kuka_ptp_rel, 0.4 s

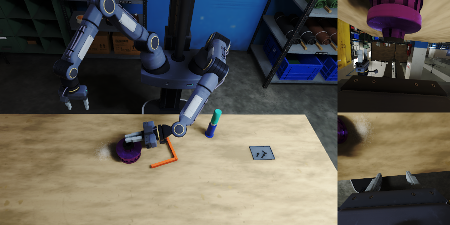R joints 34 27 -1 80 -18 62 -28, 435 -518 152, 0 0 -100, 0 -100 0, 68. L joints -20 83 6 50 77 48 57, 608 -276 146, 10 -98 -17, 100 10 -1, 8. Torso joints 480. Base. Camera 1146 -197 987, -63 10 -77, 5 100 8

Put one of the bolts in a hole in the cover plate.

L: PTP_REL {A1 -0.47, A2 3.21, A3 -0.10, A4 -3.92, A5 -0.46, A6 0.10, A7 0.90}
L: GRIP(0.2)
